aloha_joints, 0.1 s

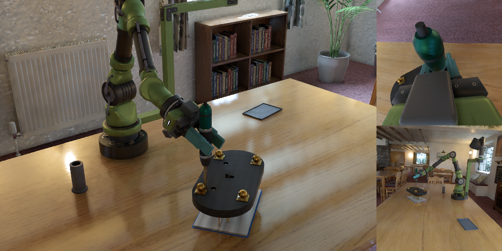R joints -12 15 -28 116 101 37 -131, 532 -26 236, 86 23 -46, 26 -97 0, 35. Camera 1268 -612 718, -74 52 -42, 58 81 -2
[-0.217, 0.256, -0.491, 2.032, 1.766, 0.646, -2.280, 0.37]

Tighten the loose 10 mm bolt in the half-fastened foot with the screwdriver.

[-0.216, 0.266, -0.489, 2.030, 1.768, 0.649, -2.280, 0.00]
